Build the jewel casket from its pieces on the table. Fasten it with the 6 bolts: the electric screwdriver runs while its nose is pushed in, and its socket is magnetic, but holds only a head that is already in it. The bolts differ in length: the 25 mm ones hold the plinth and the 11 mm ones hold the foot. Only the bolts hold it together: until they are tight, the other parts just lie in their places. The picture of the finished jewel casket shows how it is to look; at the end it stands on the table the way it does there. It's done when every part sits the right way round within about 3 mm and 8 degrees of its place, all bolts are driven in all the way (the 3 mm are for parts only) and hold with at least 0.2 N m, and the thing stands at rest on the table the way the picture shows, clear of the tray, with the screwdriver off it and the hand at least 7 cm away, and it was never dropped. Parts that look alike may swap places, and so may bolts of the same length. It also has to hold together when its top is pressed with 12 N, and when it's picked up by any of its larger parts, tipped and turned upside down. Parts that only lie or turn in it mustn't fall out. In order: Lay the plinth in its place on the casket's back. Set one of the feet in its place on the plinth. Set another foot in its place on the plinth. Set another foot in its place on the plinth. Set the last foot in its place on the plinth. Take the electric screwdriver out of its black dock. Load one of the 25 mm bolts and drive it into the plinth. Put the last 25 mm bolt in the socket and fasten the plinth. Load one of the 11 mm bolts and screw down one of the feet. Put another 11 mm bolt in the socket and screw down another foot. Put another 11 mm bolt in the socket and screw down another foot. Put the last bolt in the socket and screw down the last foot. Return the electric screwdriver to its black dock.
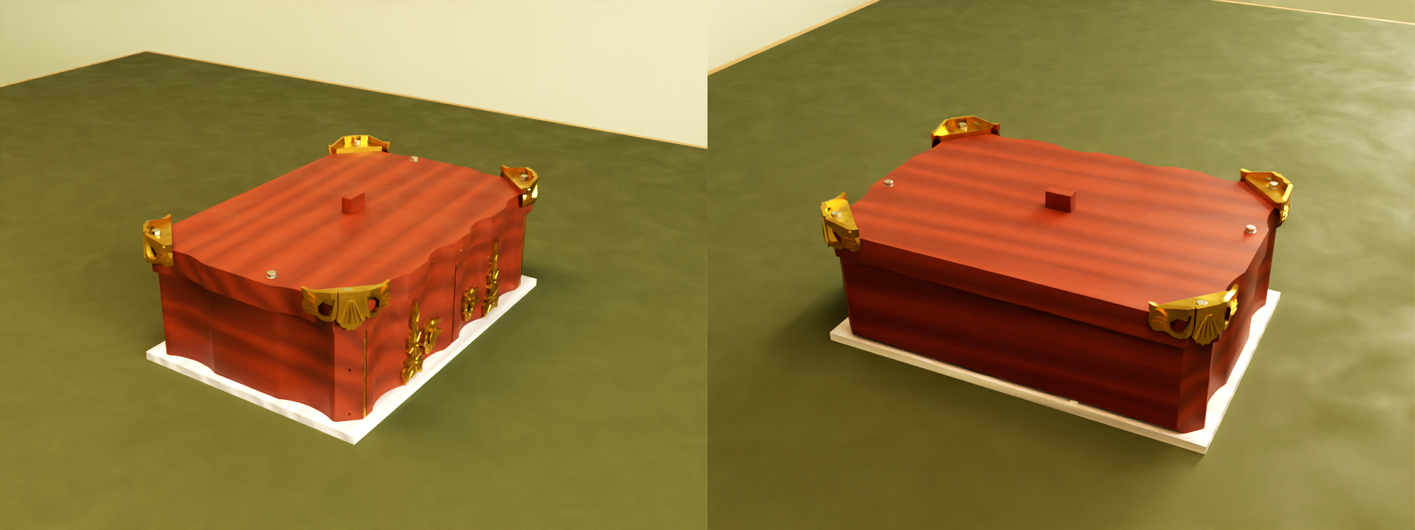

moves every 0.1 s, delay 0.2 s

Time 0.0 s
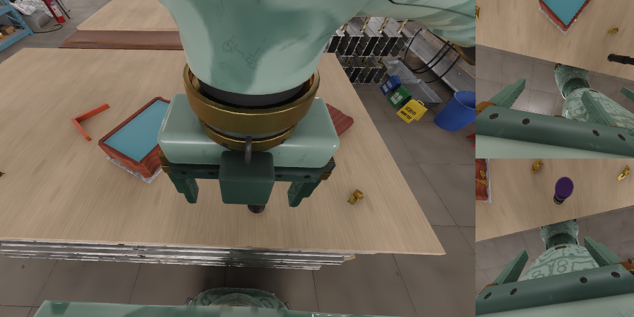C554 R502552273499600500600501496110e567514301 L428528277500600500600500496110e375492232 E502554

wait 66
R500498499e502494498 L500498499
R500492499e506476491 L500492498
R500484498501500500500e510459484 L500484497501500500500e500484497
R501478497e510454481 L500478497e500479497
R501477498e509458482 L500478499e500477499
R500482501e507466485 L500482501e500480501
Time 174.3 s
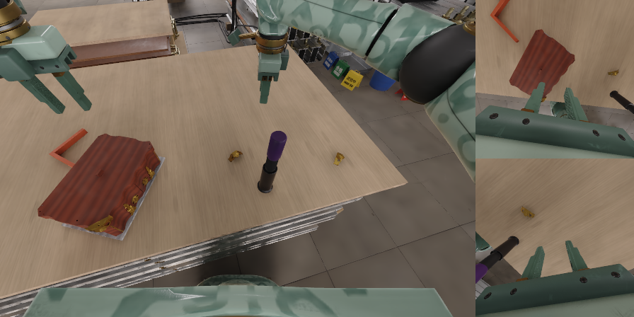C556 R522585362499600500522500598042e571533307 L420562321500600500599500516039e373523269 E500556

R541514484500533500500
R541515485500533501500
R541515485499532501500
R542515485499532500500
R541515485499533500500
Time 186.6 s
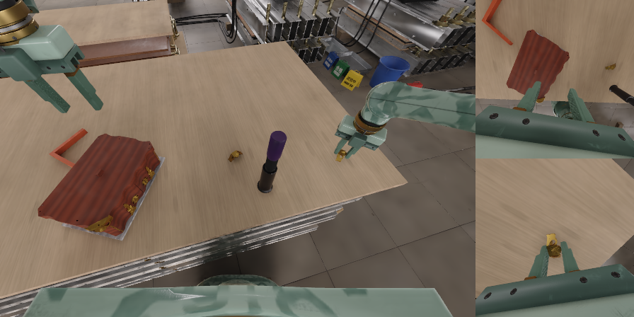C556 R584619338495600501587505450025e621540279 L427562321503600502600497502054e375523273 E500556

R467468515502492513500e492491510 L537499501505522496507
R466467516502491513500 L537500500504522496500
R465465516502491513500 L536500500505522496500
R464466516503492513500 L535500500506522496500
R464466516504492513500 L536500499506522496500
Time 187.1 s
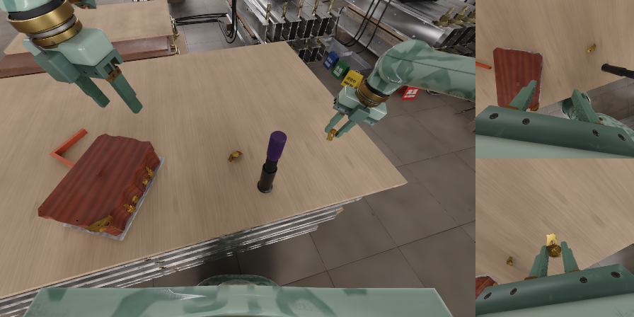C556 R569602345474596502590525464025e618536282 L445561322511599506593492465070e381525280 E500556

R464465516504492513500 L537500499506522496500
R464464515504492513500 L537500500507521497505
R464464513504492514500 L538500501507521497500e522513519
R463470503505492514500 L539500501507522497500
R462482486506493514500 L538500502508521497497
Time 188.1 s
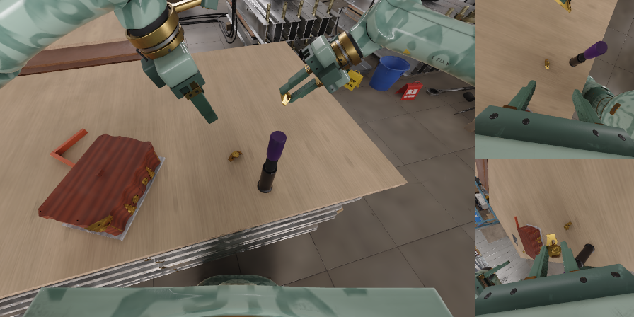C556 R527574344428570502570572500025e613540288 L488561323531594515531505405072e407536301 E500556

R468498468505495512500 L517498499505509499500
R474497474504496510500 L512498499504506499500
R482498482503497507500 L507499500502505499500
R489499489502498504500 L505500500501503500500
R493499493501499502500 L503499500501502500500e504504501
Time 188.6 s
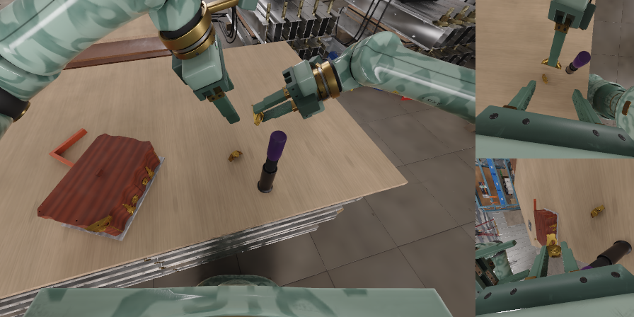C556 R510573328415553501552584514025e614547285 L499560323536592517511514402072e413539304 E500556

R496499495501499502500 L502499499
R497499496 L502500499501501500500
L502500499
hold
hold
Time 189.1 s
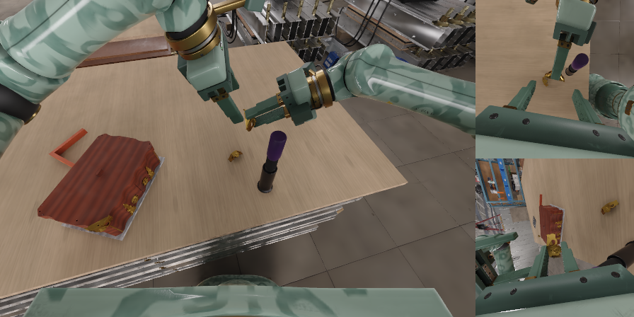C556 R507573325413549500549586517025e614548285 L500560323537591517508515402072e415540304 E500556

hold
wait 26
L501503500500500499503
L504512501500501498500
L506520503499501498494
L507522504
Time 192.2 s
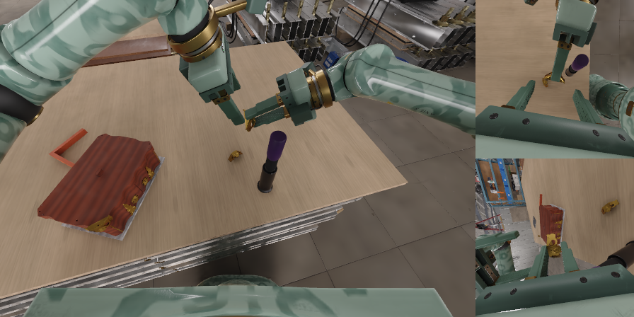C556 R507573325413550500549586516025e614548285 L501562324538591517508515402075e415541304 E500556

L507519503500500499500
L505513502
L503508501
L502504500
L502503500500500500503
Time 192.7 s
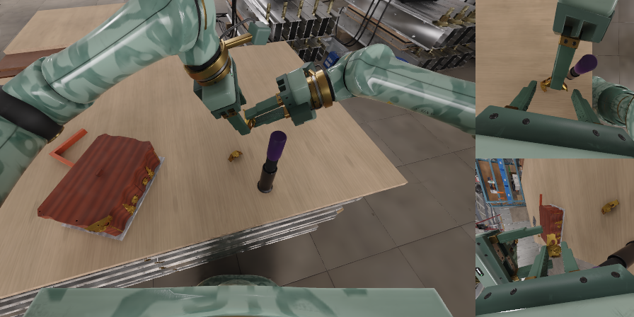C556 R507573325413550500549586516025e614548285 L504572325539590516507514401069e417550303 E500556

L502503500
L502502500
L501500499500500499495
hold
hold
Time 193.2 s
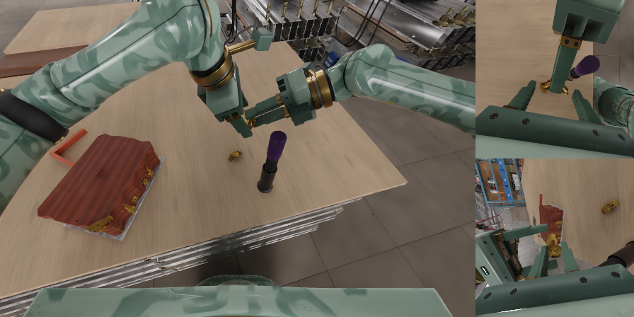C556 R507573325413550500549586516025e614548285 L505573326540590516507514401072e418551303 E500556

L500500500501500500463
hold
hold
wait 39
R500499499500500500514
hold
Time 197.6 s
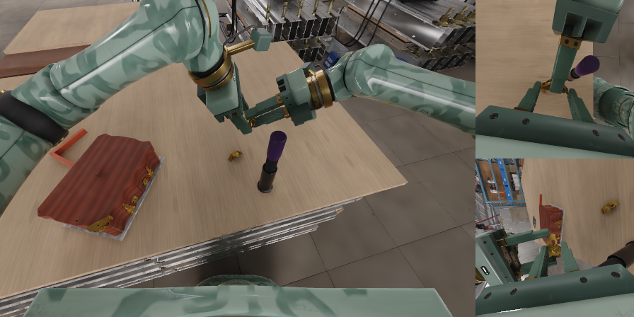C556 R507573325413550500549586517025e614548285 L505573326540590516508515401053e418552303 E500556

L500499499
hold
R501499500
R510494499
R521488499500500499500
R532484499500500495500
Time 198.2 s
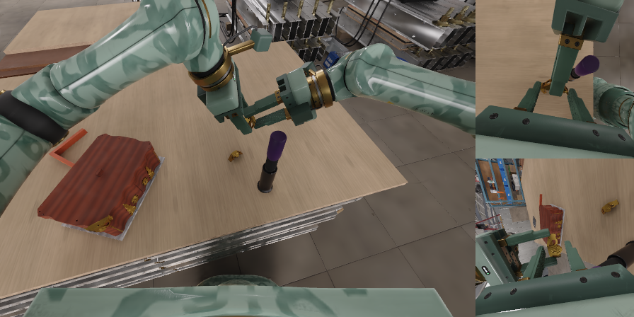C556 R507573325413550500549586517039e614548285 L505573325540590517508515401053e418552303 E500556

R539483499500500489500
R543487498500500483500e513470487
R547493497500500478500 L498500500499499501500e501502499
R550497496500500476500 L487503501498497503500
R551498495500500475500 L475507503496495505500
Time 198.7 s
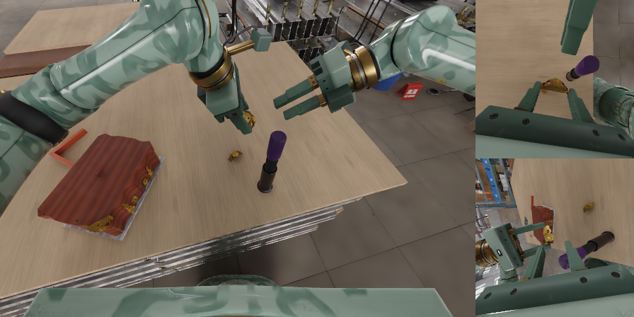C556 R525565325422562501562577516039e622539278 L505574326540590517508515401053e417552303 E500556

R550497495500499475500 L466510504494493506500
R551496495500499475500 L459512506493492508500
R552495496499500475500 L454513507493491509500
R552494496499500475500 L452514508493491509500
R548495496500500477500 L452515508493491510500e479496490
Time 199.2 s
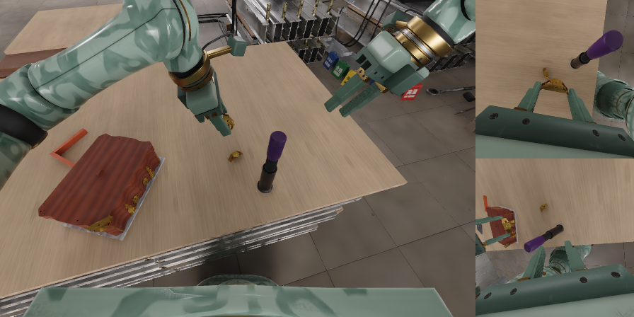C556 R556563322461592501591538517039e626526270 L488579328528595511518506402053e406549299 E500556

R542496496500500480500 L452514509493490510500
R531497496500500486500 L452514509494490510500
R520498497500500490500 L452513509495491510500
R511498498500500493500 L451514508495491510500
R506498499500500496500 L451515509495490511500
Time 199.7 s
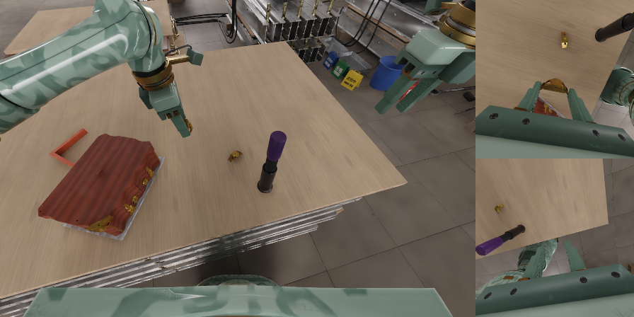C556 R576561320492600501598508517039e628522267 L464587333511599503534499406053e397547294 E500556

R505499500 L456514508496491510500
R505499500500500498500 L465513507497492509500
L478512503498494506500e499505498
L489511501499497504500
L496508500
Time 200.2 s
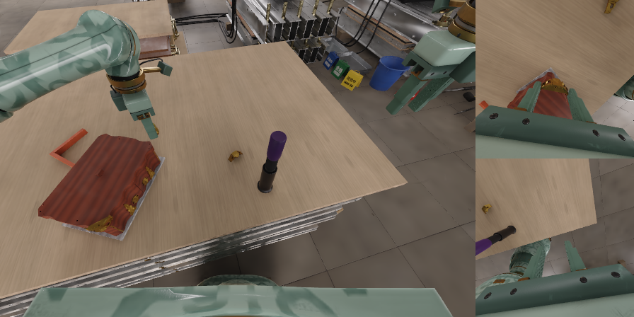C556 R581561320500600501599500517039e628521267 L438596338492600494551499414053e391546290 E500556

L499505499500499501500
L500503499
L500502499
hold
hold
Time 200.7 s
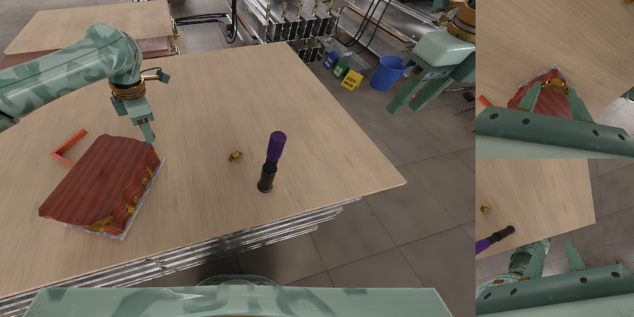C556 R581561320500600501599500517039e628521267 L436599338489599493553500415053e391548290 E500556

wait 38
L499502499
L496510497
L493516495500500499500
L493517496
L496514497
